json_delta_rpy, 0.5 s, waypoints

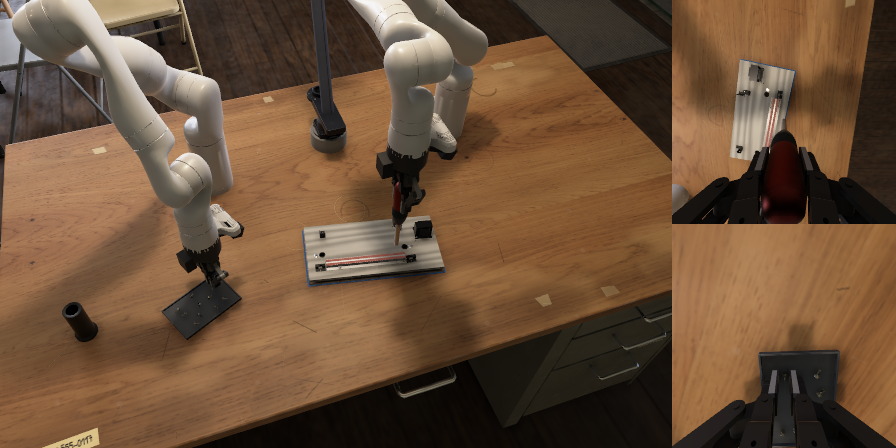R 382 -392 42, 0 0 -100, 91 41 0, 12. L 472 3 265, 0 1 -100, 100 0 0, 32. Camera 1155 -357 1109, -60 20 -77, 31 95 0

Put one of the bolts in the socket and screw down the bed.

{"right": {"position": {"x": 0.4, "y": 0.8, "z": -12.5}, "rotation": {"roll": 0.0, "pitch": 0.0, "yaw": 1.8}}, "left": {"position": {"x": 0.0, "y": 0.1, "z": 0.7}, "grip": 0.00}}
